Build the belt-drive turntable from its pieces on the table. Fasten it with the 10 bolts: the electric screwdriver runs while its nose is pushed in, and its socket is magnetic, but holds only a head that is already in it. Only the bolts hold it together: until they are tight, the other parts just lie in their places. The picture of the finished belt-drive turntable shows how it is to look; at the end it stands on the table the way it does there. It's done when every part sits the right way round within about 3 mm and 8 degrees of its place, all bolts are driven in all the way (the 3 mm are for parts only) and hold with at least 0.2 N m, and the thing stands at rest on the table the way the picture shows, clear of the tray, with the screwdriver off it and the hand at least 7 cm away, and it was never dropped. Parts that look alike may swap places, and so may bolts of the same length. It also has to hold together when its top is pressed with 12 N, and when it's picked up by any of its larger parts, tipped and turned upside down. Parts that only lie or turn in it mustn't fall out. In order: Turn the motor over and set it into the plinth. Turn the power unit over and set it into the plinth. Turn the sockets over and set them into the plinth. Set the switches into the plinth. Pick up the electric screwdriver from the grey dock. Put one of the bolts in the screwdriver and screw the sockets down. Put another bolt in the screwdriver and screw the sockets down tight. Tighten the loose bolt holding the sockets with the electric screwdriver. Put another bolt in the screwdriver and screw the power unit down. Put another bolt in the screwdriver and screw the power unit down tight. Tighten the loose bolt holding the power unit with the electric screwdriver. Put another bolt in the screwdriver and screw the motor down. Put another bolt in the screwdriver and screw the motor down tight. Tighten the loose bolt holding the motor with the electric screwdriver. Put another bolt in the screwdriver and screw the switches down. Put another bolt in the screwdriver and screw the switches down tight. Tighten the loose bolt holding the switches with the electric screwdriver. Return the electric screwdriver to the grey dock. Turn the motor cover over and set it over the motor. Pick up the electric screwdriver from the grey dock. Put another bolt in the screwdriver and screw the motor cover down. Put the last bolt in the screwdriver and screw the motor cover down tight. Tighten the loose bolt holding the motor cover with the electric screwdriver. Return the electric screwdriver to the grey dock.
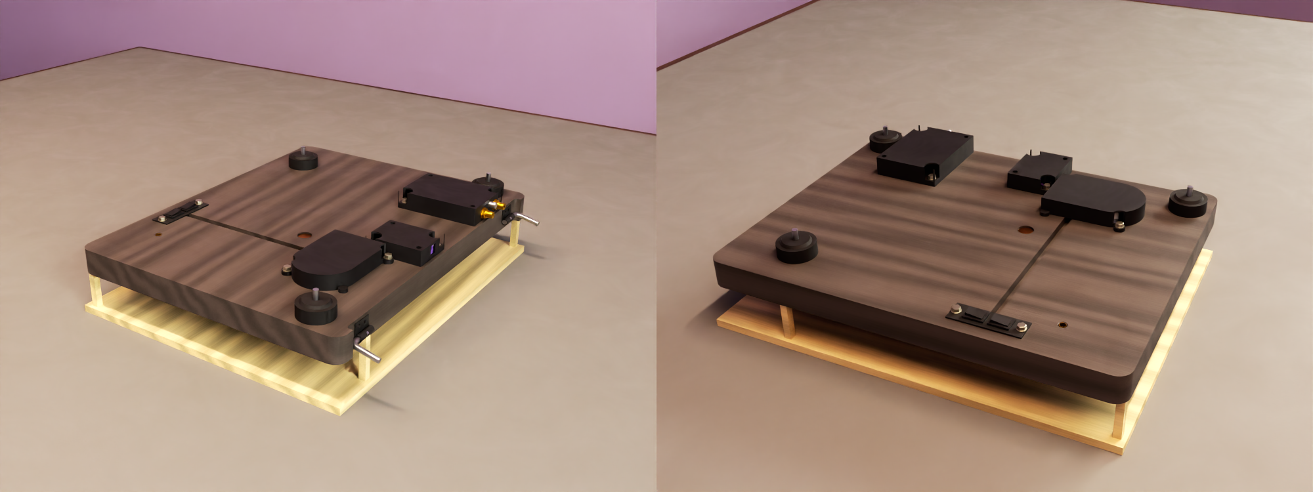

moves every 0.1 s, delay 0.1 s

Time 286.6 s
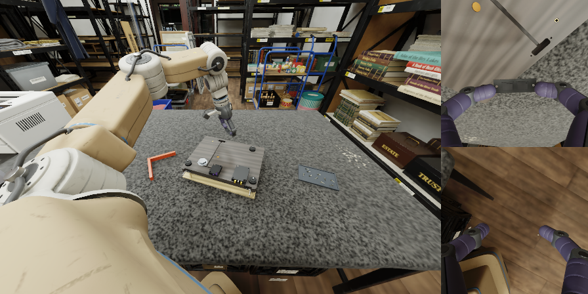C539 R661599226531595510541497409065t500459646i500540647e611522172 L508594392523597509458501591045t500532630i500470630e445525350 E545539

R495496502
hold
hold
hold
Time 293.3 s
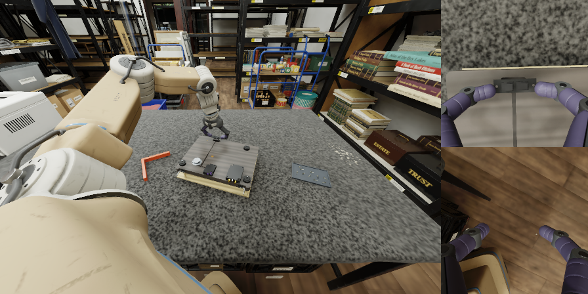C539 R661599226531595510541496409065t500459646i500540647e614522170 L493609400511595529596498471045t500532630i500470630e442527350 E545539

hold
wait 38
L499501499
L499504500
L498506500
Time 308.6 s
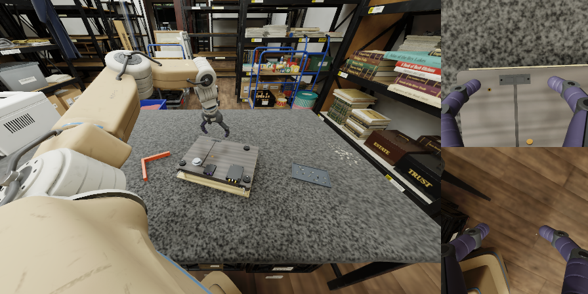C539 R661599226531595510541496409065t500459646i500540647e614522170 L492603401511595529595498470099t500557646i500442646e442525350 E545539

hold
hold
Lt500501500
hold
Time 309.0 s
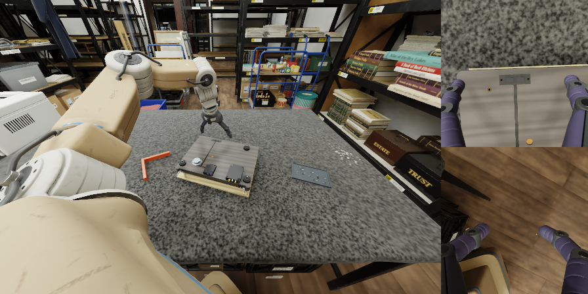C539 R661599226531595510541496409065t500459646i500540647e614522170 L492603401511595529595498470126t500574646i500426646e442525350 E545539

hold
hold
L499494499t500498501i500504502
L499485499t500491503i500513504
L499475499t500484504i500524506
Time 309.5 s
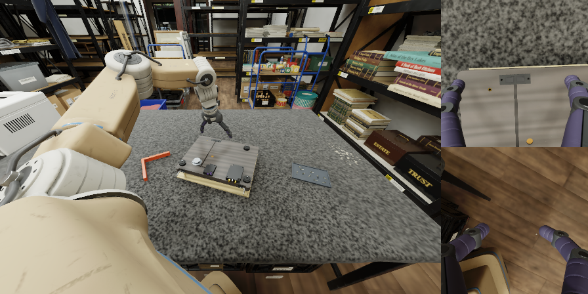C539 R661599226531595510541496409065t500459646i500540647e614522170 L492603401511595529595498470126t500574646i500426647e441524350 E545539

L500466498t500480504i500532505
L500460498t500486502i500523502
L500459499t500513495i500480494
L500459499t500518495e514477492
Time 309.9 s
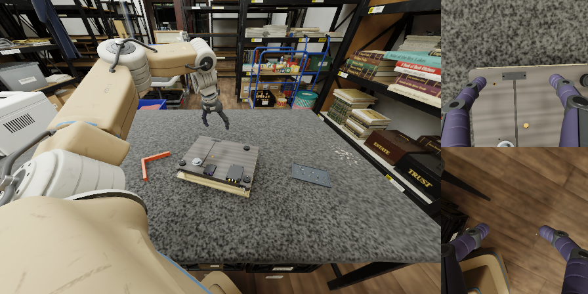C539 R661599226531594510541496409065t500459646i500540647e614522170 L492589401511595529595498470080t500553651i500457653e442518348 E545539

L499459498t500515496
L499459498i500491497e518475487
L499460499
L500462500e524479486
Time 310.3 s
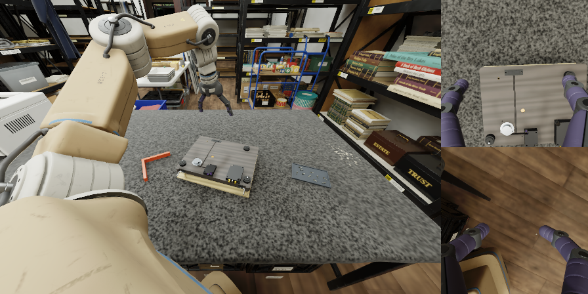C539 R661599226531595510541496409065t500459646i500540647e614522170 L493572400511595529595498470125t500572646i500430647e447508343 E545539

L500471499
L499481499
hold
hold
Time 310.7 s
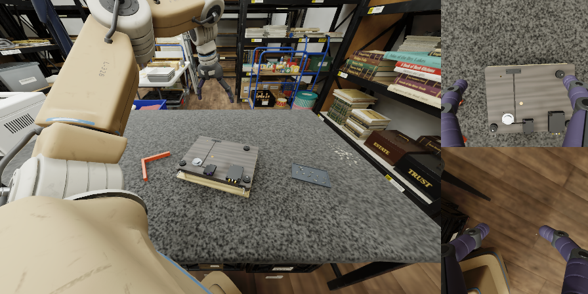C539 R661599226531594510541496409065t500459646i500540647e614522170 L493559401511595529595498470126t500572646i500429647e453501338 E545539

hold
hold
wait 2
B500499505
B501498513
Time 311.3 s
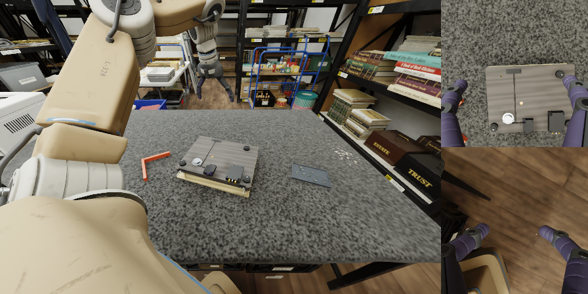C539 R661599226531595510541496409065t500459646i500540647e614522170 L493559401511595529595498470126t500572646i500429647e454501338 E545539

B501497522
L499499499 B501496530
B501495539
B502494547
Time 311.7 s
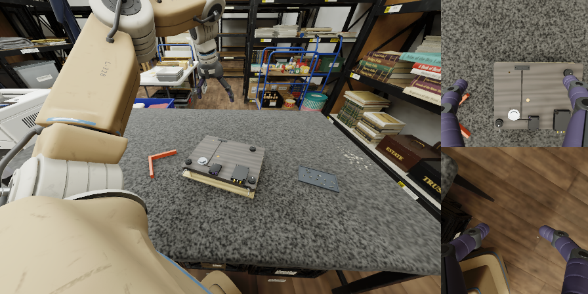C539 R661599226531595510541496409065t500459646i500540647e614522170 L493559401511595529595498470126t500572646i500429647e454501338 E545539

B502493554
B502492559
B503491566
B503491571
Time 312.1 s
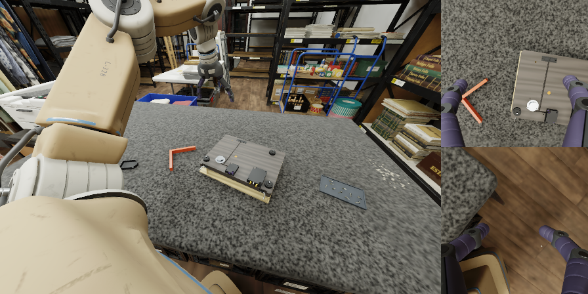C539 R661599226531595510541496409065t500459646i500540647e615522173 L493559401511595529595498470126t500572646i500429647e452501337 E545539

B503490574
B503490577
B503490581
B503489580
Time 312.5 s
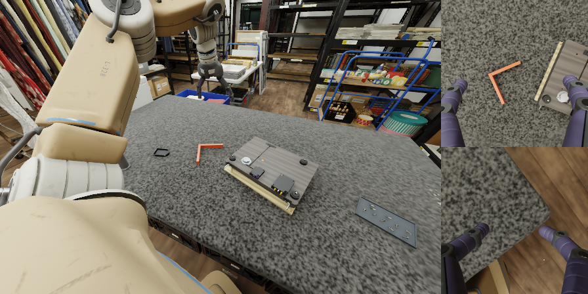C539 R661599226531595510541496409065t500459646i500540647e614522170 L493559401511595529595498470126t500572646i500429647e454501338 E545539

B504489581
B504490580
B503490579
B503490574
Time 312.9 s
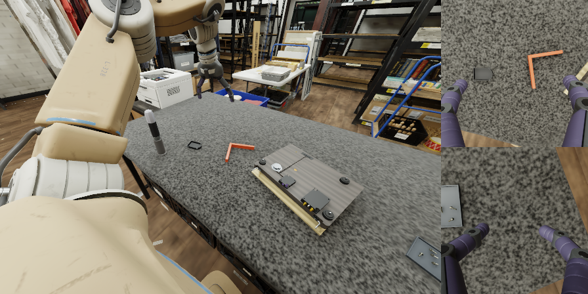C539 R661599226531595510541496409065t500459646i500540647e614522170 L493559401511595529595498470126t500572646i500429647e454501338 E545539

B503490571
B503491566
B502492561
B502493555
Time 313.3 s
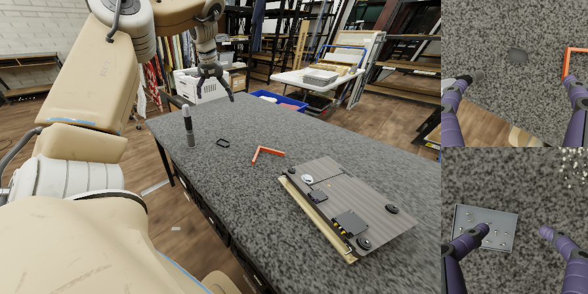C539 R661599226531595510541496409065t500459646i500540647e614522170 L493559401511595529595498470126t500572646i500429647e454501338 E545539

B502494547
B502494541
B501495534
B501497525
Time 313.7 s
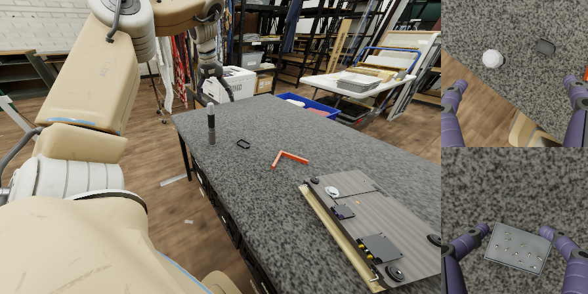C539 R661599226531595510541496409065t500459646i500540647e614522170 L493559401511595529595498470126t500572646i500429647e454501338 E545539

B500498516
B500499507
hold
hold
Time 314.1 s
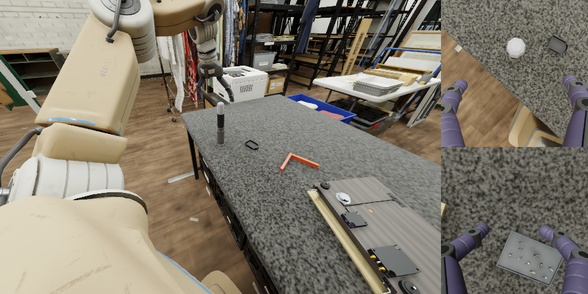C539 R661599226531595510541496409065t500459646i500540647e614522170 L493559401511595529595498470126t500572646i500429647e454501338 E545539

hold
hold
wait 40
L499499498t500494500i500506500
L503501493499496500500t500488500i500512500
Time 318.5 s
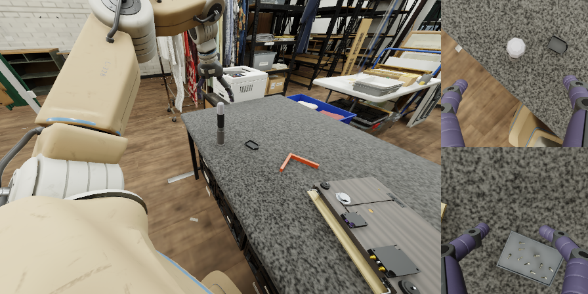C539 R661599226531595510541496409065t500459646i500540647e614522170 L493559401511595529595498470126t500572646i500429647e454501338 E545539

L507504486499492500500t500489500i500511500e503497498
L512507478498486500500t500492500i500511500
L516509470496481499500t500495500i500511500e508495495
L520512464495478499500t500495500i500511500e514493493
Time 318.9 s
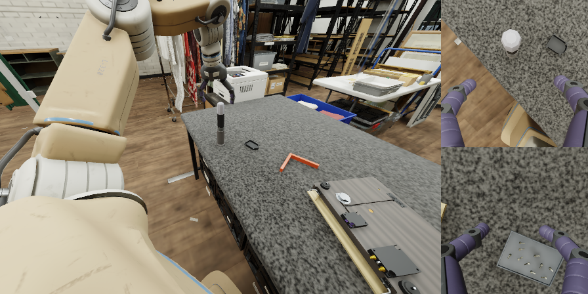C539 R661599226531595510541496409065t500459646i500540647e614522170 L496561395507596528598498482100t500559646i500442647e454500337 E545539

L522513461495476500500t500494500i500511500e520494492
L523514460494474500500t500493500i500504500e524495491
L522514461494474499500t500492500i500504500e525497491
L522514460495474499500t500492500e524498491
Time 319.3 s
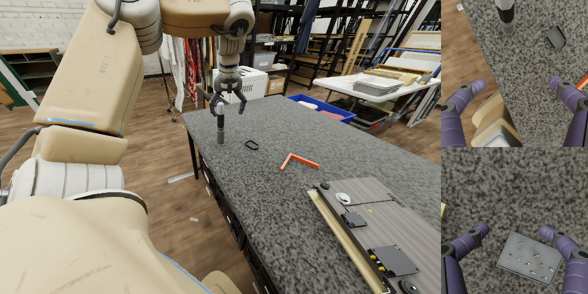C539 R661599226531595510541496409065t500459646i500540647e614523170 L506567379498597522598498518080t500552646i500454647e460497334 E545539

L522514459495474498500t500497500i500513499e524499491
L522513459495474497500t500485498i500531494
L522513459495473496500t500472494i500543486e518505497
L521513460495473496500t500502500i500488501e516503496
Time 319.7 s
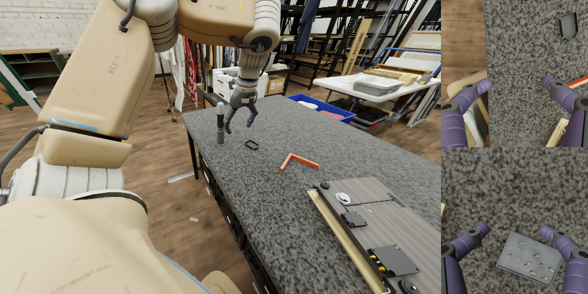C539 R661599226531595510541496409065t500459646i500540647e614522170 L516573361493599514584498554057t500542646i500469646e468496330 E545539

L521513462496474496500i500473505
L522513461496474495500
L521513461496475495500e514508500
L519512463496477496500t500501500
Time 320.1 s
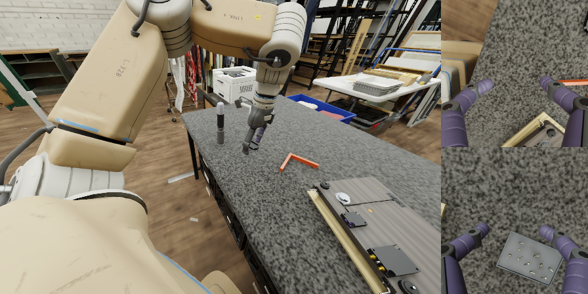C539 R661599226531595510541496409065t500459646i500540647e613522170 L526579344495600506556498583065t500542646i500461647e474498330 E545539

L516510468496480496500e513506498
L511507478497485497500
L506504487498490498500
L503502493499495499500
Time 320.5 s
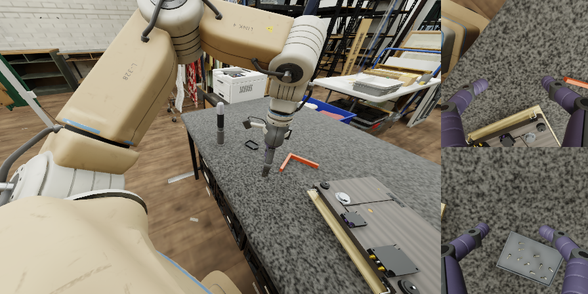C539 R661599226531595510541496409065t500459646i500540647e613522170 L533584331498600501531500595070t500543646i500457646e479500329 E545539

hold
hold
hold
hold
hold
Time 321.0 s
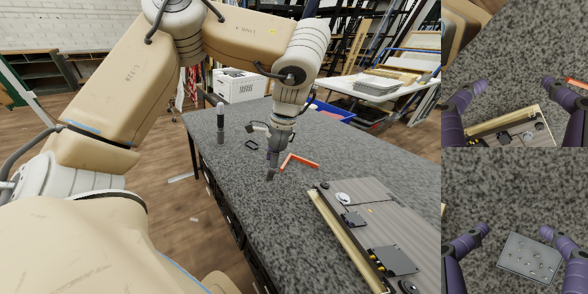C539 R661599226531595510541496409065t500459646i500540647e613522170 L535585329499600500525501597070t500543646i500457646e480501329 E545539

L499499499
L500502495498499499500
L503505488495497498500
L506508480491495498500
L509510473487493497500e505522513
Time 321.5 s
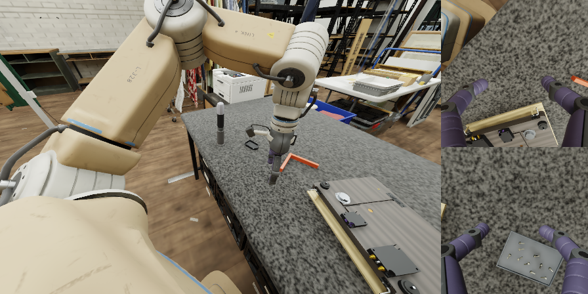C539 R661599226531595510541496409065t500459646i500540647e613522170 L537587325501600494522505597070t500543646i500457646e480502330 E545539

L511511467484490496500
L512510461481487497500e503534518
L514506458477484497500
L515500458474481498500e498543520
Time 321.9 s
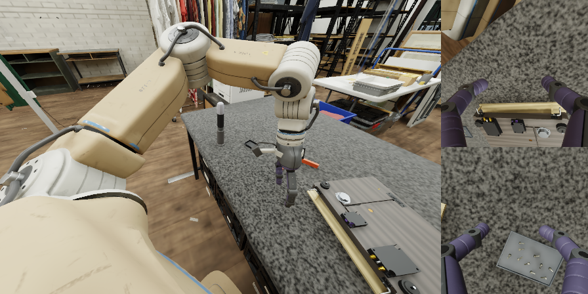C539 R661599226531595510541496409065t500459646i500540647e613522170 L542591308508595470506529595070t500543646i500457646e481513336 E545539

L514494460471478500500e495549519
L514488467468475501500e491553518
L514483477466473503500e486555515
L512479490465471506500e481554511
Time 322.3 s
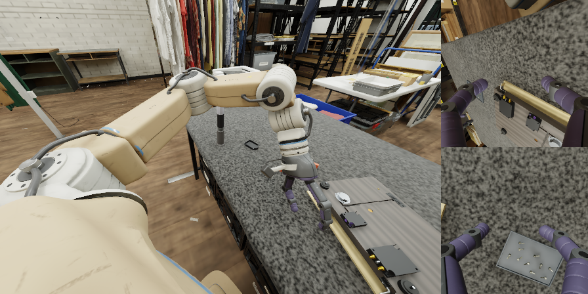C539 R661600226531594510541496409065t500459646i500540647e613524170 L550588292523574437475567570070t500543646i500457646e478535345 E545539

L510479503464470508500e476556508
L508478517463469510500e471556505
L503481530463469511500e468550500
L498486541463469513500e464547496
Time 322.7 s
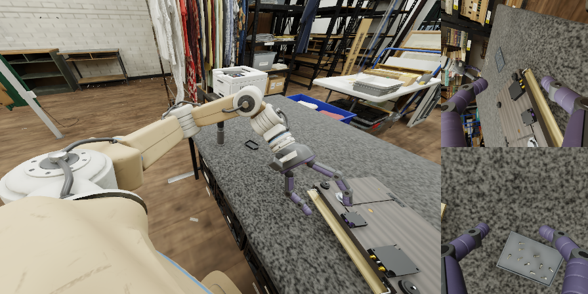C539 R661599226531595510541496409065t500459646i500540647e613522170 L555578295548542423444582510070t500543646i500457646e468556348 E545539

L493491550464470513500e461541493
L487497554467472513500e461536490
L481500557468473513500
L476504555470475512500e462523487
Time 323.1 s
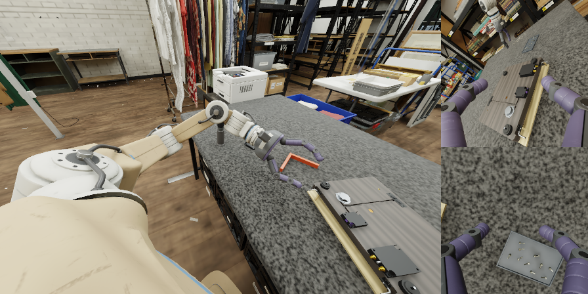C539 R661599226531595510541496409065t500459646i500540647e614522170 L552574317575517436439557444070t500543646i500457646e451574346 E545539

L473506552474477510500
L471507548477479509500e468514487
L472506542479482508500
L474505534483485506500
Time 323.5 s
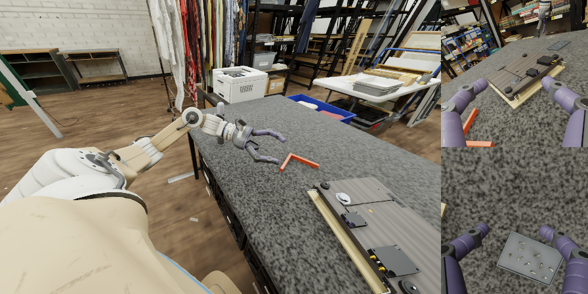C539 R661599226531595510541496409065t500459646i500540647e614522170 L541577340590510458457520412070t500543646i500457646e435582341 E545539

L477504528487487505500
L482503521490490503500
L487501514493493502500
L492499507496496501500
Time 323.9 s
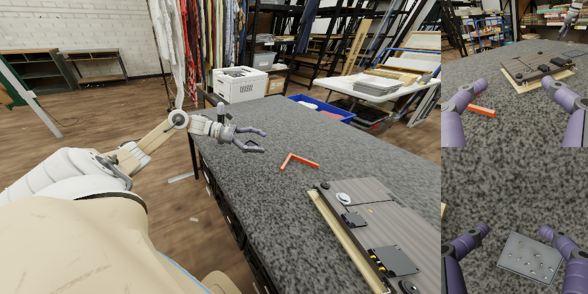C539 R661599226531595510541496409065t500459646i500540647e614522170 L533580352596510473473500404070t500543646i500457646e425584337 E545539

hold
L499499499
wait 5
L497499500
L492499504500497500500
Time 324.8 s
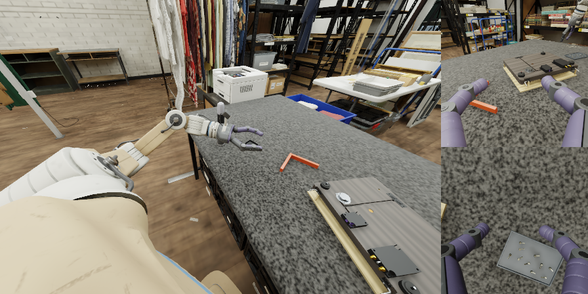C539 R661599226531595510541496409065t500459646i500540647e614522170 L531580354596510475475497403070t500543646i500457646e423584336 E545539

L484500508500494500500
L476501512500491500500
L470501516500488500500
L465502520500486500500
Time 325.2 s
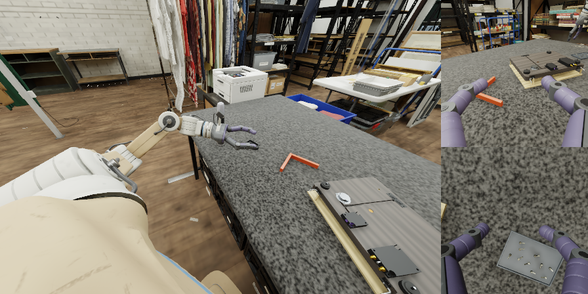C539 R661599226531595510541496409065t500459646i500540647e614522170 L525580358598510483483497401070t500543646i500457646e417584332 E545539

L461502522500485500500
L461502523501484500500
L461502523501483500500
L462503522500484500500
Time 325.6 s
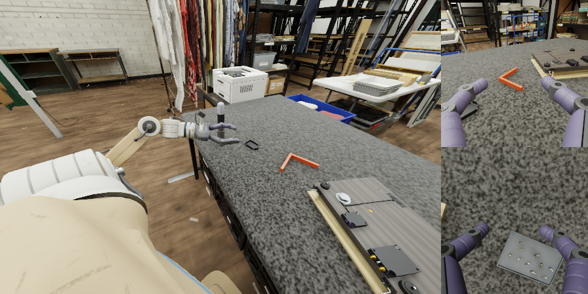C539 R662599226531595510541496409065t500459646i500540647e614522170 L509582368599510505506498400070t500543646i500457646e406586323 E545539

L463503522500485500500
L462502523500484500500
L461502524500483500500
L462502524500484500500
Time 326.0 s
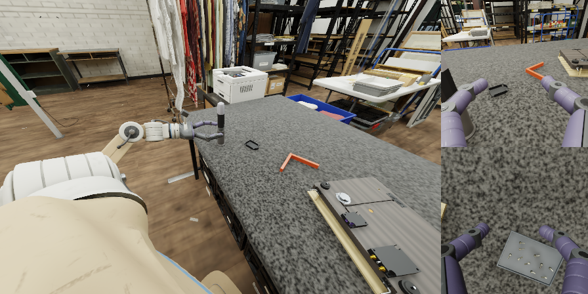C539 R662599226531595510541496409065t500459646i500540647e614523170 L492583380595510529529498404070t500543646i500457646e400589313 E545539

L464503523500484500500
L466503523500484500500
L475502522500487500500
L494502520500492500500
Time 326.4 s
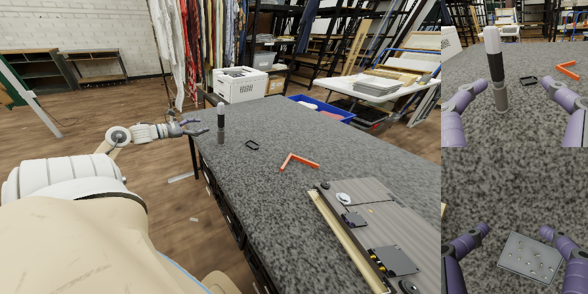C539 R662599226531595510541496409065t500459646i500540647e614523170 L476585392585510551551498414070t500543646i500457646e398591306 E545539

L510501517500496500500
L515500513
L511500507
L505499502
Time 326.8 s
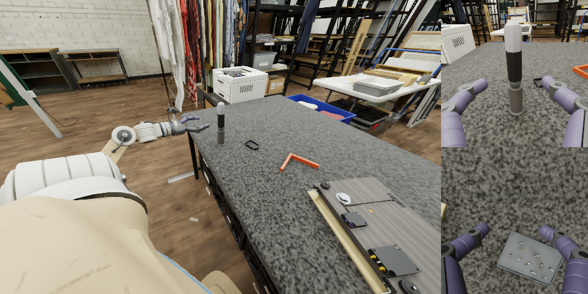C539 R662599226531595510541496409065t500459646i500540647e614523170 L478586400582511557557498418070t500543646i500457646e401592310 E545539

hold
hold
hold
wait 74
L501499499500498500500t500495500i500505500
